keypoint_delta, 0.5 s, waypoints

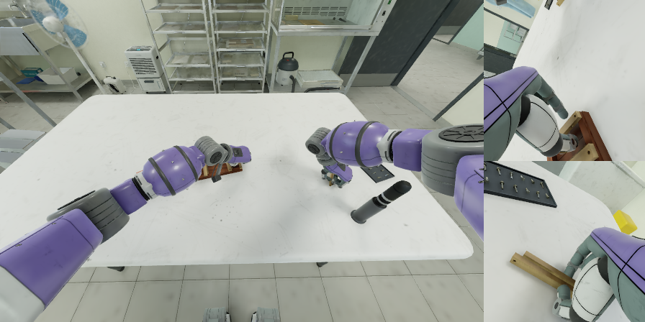R 358 546 346, 3 100 -1, 91 -3 -42, 2, tips 18 33 107, 18 57 108, 7 44 68, -10 41 60. L -9 523 427, -9 90 43, -96 3 -26, 14, tips 15 -26 124, 15 -68 125, 6 -43 74, -10 -40 66. Base. Head 0 50. Camera 1309, 0 77 64, 100 0 0

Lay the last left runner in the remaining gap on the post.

R500484500503500498495500502t501506497i501493496m500501495r500501496 L500500500496500499504500501t500500500i500500500m500500500r500500500 B500500500
